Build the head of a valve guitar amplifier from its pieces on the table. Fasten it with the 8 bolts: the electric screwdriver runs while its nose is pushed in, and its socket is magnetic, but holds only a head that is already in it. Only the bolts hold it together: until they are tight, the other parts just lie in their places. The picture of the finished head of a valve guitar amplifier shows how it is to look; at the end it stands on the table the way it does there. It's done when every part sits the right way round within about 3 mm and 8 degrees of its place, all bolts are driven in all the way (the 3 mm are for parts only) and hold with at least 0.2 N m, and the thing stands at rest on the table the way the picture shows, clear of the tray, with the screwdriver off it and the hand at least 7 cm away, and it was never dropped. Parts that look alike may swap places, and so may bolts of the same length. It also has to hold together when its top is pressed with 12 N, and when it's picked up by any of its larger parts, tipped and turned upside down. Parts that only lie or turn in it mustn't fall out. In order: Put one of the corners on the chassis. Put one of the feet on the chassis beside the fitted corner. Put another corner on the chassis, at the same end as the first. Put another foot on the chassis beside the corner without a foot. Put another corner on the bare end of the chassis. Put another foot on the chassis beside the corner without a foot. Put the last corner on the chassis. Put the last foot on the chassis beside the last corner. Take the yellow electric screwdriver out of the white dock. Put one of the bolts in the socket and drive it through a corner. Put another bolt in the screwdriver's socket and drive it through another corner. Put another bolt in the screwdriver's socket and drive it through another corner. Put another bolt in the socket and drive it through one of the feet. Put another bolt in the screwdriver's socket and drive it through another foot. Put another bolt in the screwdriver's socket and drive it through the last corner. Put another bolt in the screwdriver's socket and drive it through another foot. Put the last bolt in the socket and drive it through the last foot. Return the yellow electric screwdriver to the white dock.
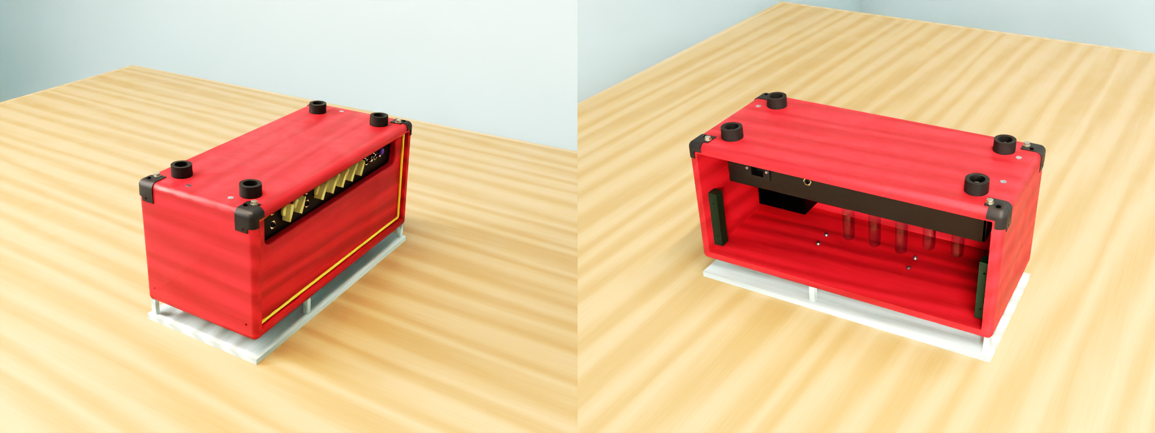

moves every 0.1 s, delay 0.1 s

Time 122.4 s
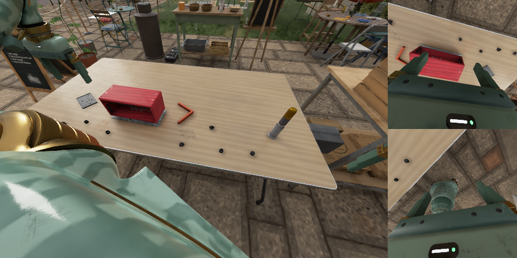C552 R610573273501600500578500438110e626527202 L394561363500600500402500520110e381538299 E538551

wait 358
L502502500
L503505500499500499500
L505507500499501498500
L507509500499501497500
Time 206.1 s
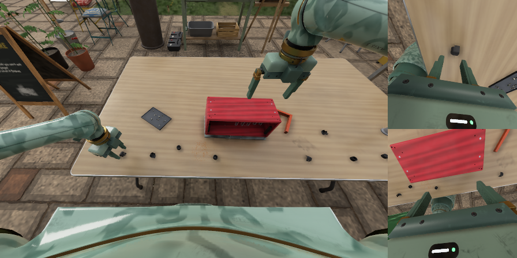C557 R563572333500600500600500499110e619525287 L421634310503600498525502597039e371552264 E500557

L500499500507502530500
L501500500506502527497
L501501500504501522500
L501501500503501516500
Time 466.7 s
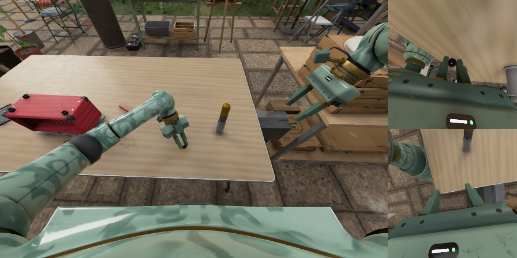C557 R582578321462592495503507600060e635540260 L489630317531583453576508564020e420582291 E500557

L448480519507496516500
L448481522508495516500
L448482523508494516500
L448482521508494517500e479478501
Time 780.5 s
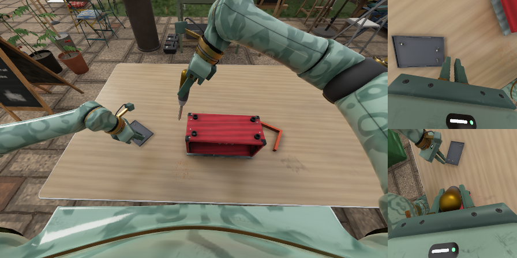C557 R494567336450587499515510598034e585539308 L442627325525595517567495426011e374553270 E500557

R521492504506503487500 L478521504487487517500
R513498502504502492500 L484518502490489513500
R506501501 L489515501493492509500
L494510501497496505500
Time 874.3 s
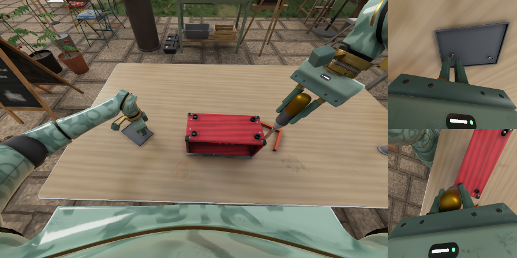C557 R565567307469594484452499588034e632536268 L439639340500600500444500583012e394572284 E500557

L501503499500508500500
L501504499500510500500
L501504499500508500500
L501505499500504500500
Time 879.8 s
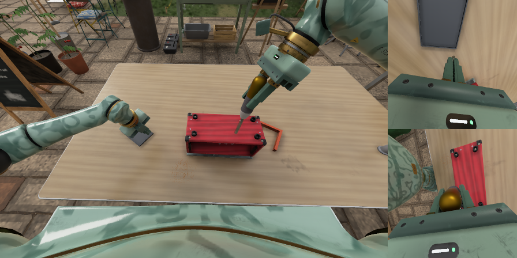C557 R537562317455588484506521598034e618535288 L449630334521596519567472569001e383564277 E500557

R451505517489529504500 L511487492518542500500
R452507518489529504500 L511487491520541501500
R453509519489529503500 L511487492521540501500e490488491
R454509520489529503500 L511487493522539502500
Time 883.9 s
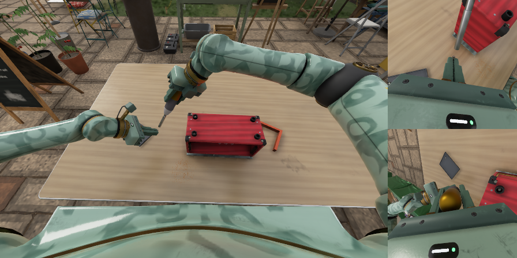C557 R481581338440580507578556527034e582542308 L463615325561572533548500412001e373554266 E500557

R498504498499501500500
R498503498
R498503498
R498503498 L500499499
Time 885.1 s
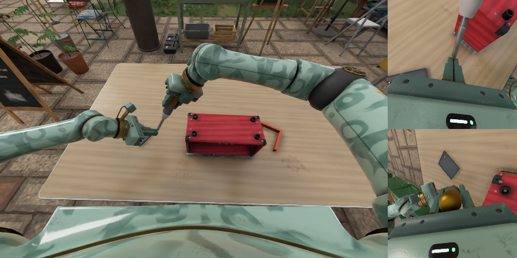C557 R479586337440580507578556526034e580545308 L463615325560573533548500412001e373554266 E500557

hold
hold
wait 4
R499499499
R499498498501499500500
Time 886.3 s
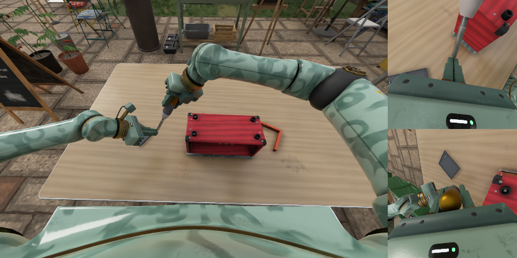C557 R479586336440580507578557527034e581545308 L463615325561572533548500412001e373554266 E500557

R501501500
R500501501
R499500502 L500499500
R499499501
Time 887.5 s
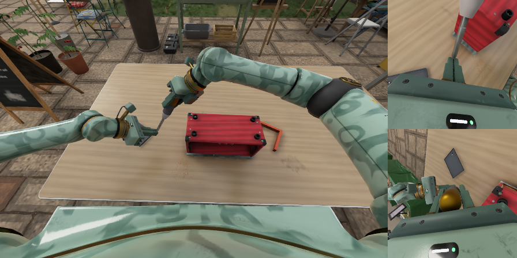C557 R478586336432574503564557551034e582550307 L463615325561572533548500412001e373554266 E500557

R499499499509486504500
R498499499509486504500
R499499499508486504500
R499498498509486505500
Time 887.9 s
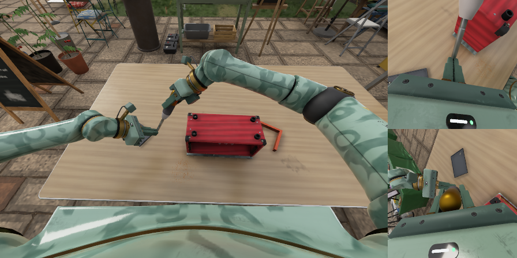C557 R478585336428569498548553570034e583555305 L463615325561572533548500412001e373554266 E500557

R499499497509486505500
R500499497509486505500
R500500498508486505500
R500500498508486504500
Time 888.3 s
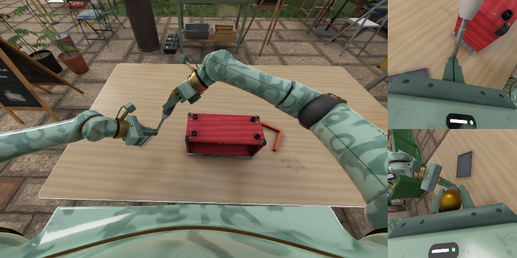C557 R478585335424564491528545585034e582559304 L463615325561572533548500412001e373554266 E500557

R499499498509486504500
R499500498509486504500
R500500498508486505500
R500500498507489504500
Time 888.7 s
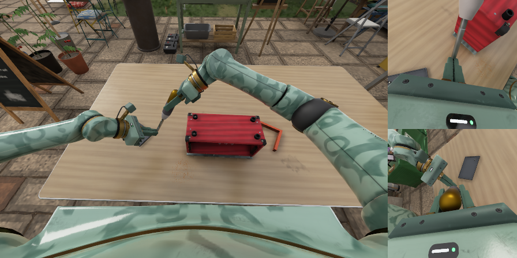C557 R478585335422561482506535594034e579562304 L463615325561572533548500412001e373554266 E500557

R500500498504494502500
hold
hold
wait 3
Re495507498
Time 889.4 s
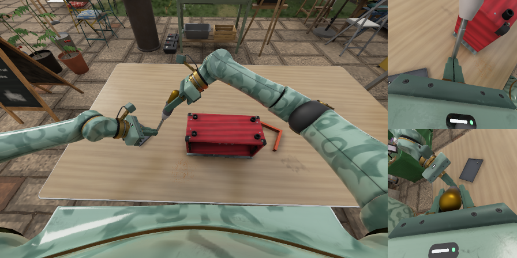C557 R478585334422559479498530595034e578563303 L463615325561572533548500412001e373554266 E500557

hold
hold
hold
hold
hold
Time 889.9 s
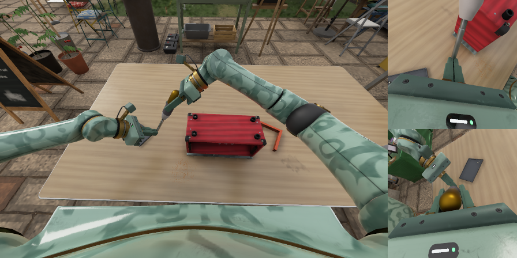C557 R478585334422559479498530595034e577565303 L463615325561572533548500412000e373554266 E500557

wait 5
L501498500500500500514
L501499500500500500507
hold
hold
hold
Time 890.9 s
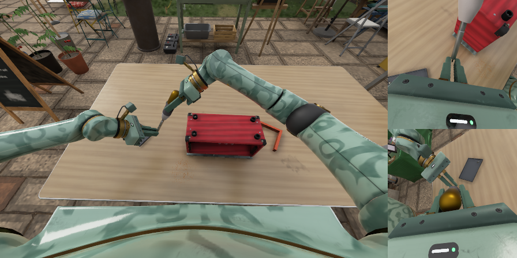C557 R478586334422560480498530595034e577565303 L463615325561572533548500412009e373554266 E500557

hold
L500500499500500500505
L499499499
R500498500 L498498498500500500497
L495496496
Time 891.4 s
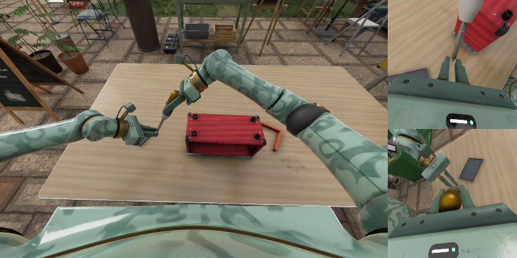C557 R478586334422559479498530595034e577565303 L463615325561572533548500412014e373554266 E500557

L490494494
L488493493
L489493494
L493494496
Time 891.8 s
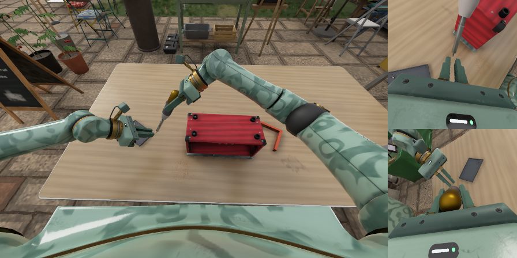C557 R477585334422559479498530595034e577565303 L459612322561572533548500412011e370551263 E500557

L497497498
hold
hold
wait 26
R502497499 L499500500501501501500
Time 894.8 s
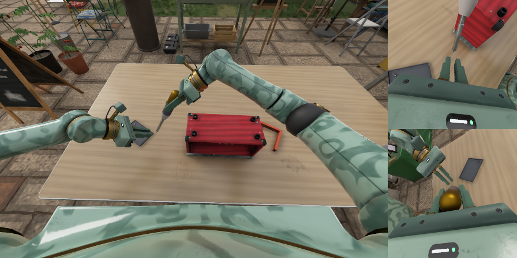C557 R477586334422559479498530595034e577565303 L457611322561572533548500412011e369550261 E500557

R505493500500501499500 L497503503502503504500
R511488500501503498500 L493506507504506508500
R519482500501505496500 L487509512508511514500
R526476499500507495500 L482512516510517520500
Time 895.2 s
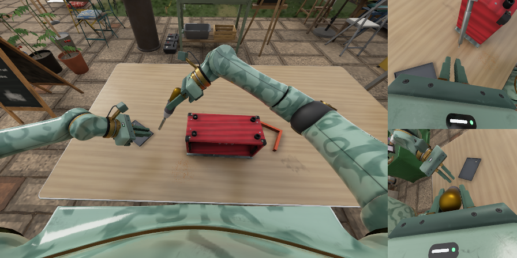C557 R481582334423562482501529596034e579563303 L455613324557576532541508409011e370550262 E500557

R534472500500509493500 L477515521510522524500
R540472502500511491500 L473517524510525526500
R544473503501512490500 L472517525508527526500
R546474502501513490500 L472518525506529526500
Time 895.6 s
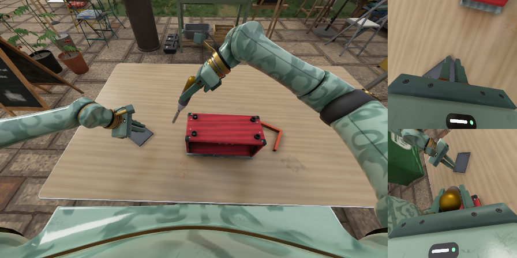C557 R496571335429570494519528594034e592554302 L444620334538588529502531405011e373550269 E500557

R548477502500513490500 L471518527502531525500
R551480502500514490500 L471518528499532523500
R554484501501514489500 L470520528496534521500
R555487499501514488500 L471521526494534518500
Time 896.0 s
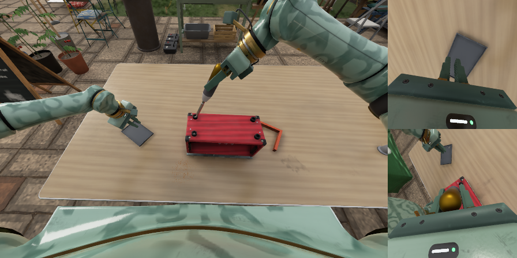C557 R517562336441580508542522588034e607541297 L432629346517597518449525417011e380548281 E500557

R556489499501514488500 L473520523493531514500
R557491499501515488500 L477517520493526511500
R556495498500515489500 L483514515494519508500
R553500498500515489500 L489510509496512505500
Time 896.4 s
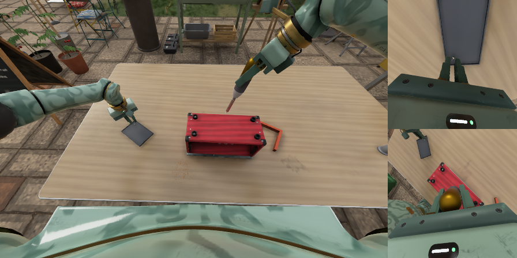C557 R540559335459589520562512577034e619532287 L421637356503600504416504445011e392549293 E500557

R548507499501513489500 L495506504
R541510499501511491500 L498503500
R530512499500508494500 L500501499500500500500
R519511499500505496500
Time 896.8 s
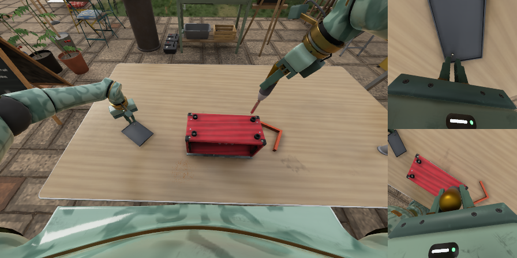C557 R560562335475593527576501565034e627530277 L419639357500600501413501452011e397551297 E500557

R509508499
R503504499500501499500
hold
hold
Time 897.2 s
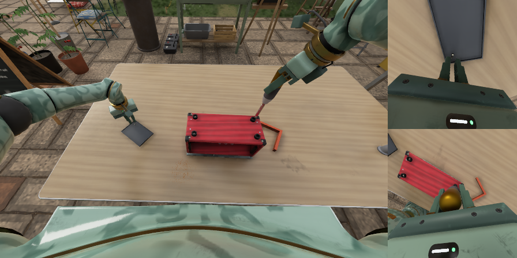C557 R563566335479594528578499562034e629531274 L419639357500600501412501452011e397551297 E500557

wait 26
R499500499
R499502500
R499505501
R499507500
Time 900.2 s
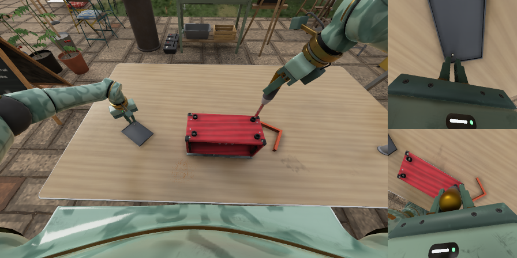C557 R563567335479594528578499562034e629531274 L419639357500600501412501452011e397551297 E500557

R499507499
R500504499
R501501499
hold
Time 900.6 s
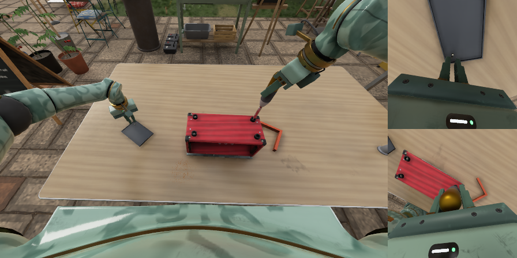C557 R562570335479594528578499562034e629532274 L419639357500600501412501452011e397551297 E500557

R500499499
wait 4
R499499500
hold
R499500500
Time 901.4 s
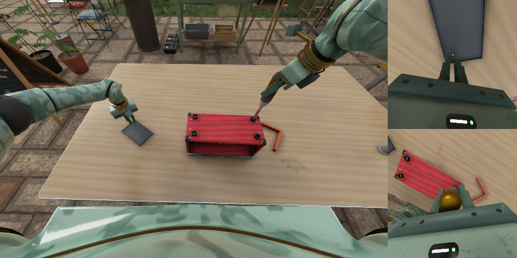C557 R562570335479594528578499562034e628533274 L419639357500600501412501452011e397551297 E500557

R500501499
R500501499
R500501499
R499502499
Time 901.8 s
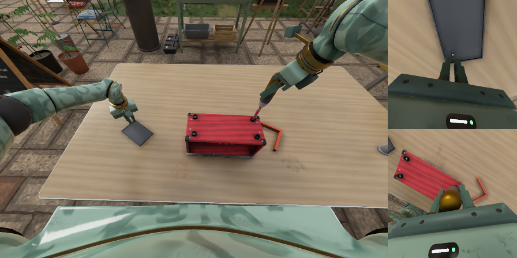C557 R562571335479594528578499562034e628533274 L419639357500600501412501452011e397551297 E500557

R500502499
R500501498
R500501498
R500501499500500501500
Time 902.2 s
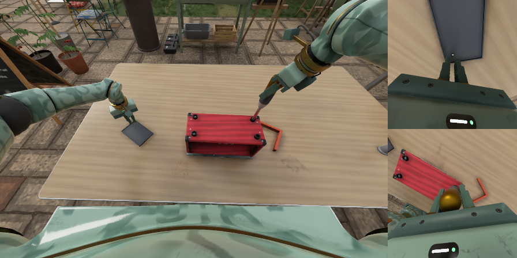C557 R562572335479594528578499562034e629534274 L419639357500600501412501452011e397551297 E500557

R500499499500500500500
hold
hold
hold
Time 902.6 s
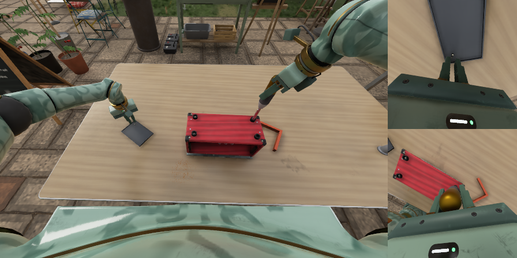C557 R562572335479594528578499562034e629534274 L419639357500600501412501452011e397551297 E500557

hold
hold
hold
hold
hold
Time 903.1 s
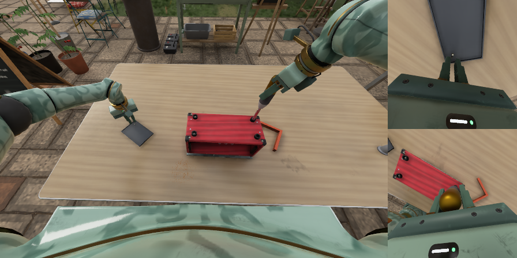C557 R562572335479594528578499562034e629534274 L419639357500600501412501452011e397551297 E500557

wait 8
R500499500500500501500
hold
R501499500
R501499500
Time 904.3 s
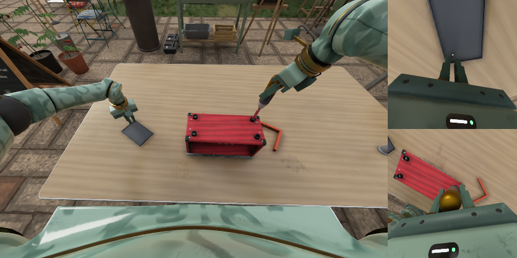C557 R562572335478593528578500562034e629534274 L419639357500600501412501452011e397551297 E500557

hold
R500499500
R499500500
R499500499
R499499498
